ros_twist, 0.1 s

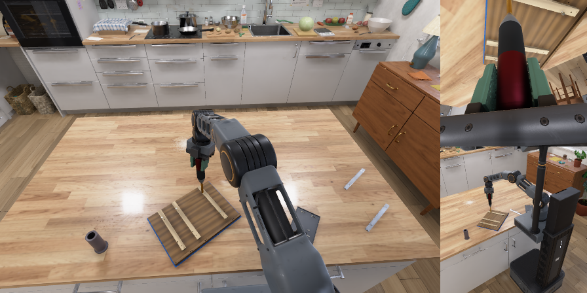R 594 203 207, -22 13 -97, -51 -86 0, 35. Base. Camera 24 161 829, 73 -5 -68, -7 -100 0

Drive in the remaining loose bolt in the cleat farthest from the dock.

twist: {linear: {x: 0.002, y: 0.001, z: 0.011}, angular: {x: 0.00, y: 0.00, z: 0.00}}
gripper: {position: 0.025}
cmd_vel: {linear: {x: 0.000, y: 0.000}, angular: {z: 0.00}}
